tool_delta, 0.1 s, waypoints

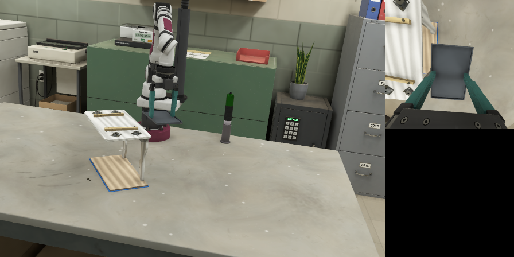R -70 442 1445, -1 100 0, 90 0 44, 71. Camera 669, 3 32 95, 100 -9 0

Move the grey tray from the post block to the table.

R482536510500500496509
